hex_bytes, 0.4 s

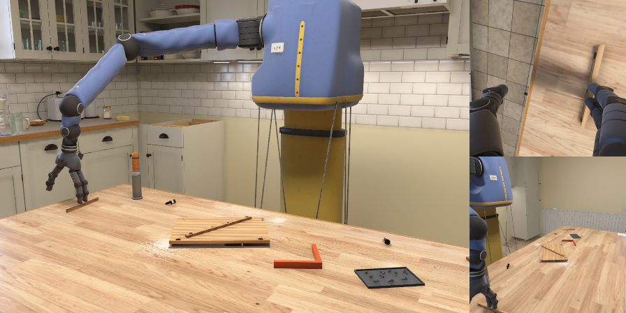R -698 472 1693, -17 98 7, 91 18 -36, 151, tips 0 -87 177, 15 86 178, -15 86 178. Base. Camera 523, 0 19 98, 100 0 0

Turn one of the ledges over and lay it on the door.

80081D80A800800800032800800800800800800800800800800800800
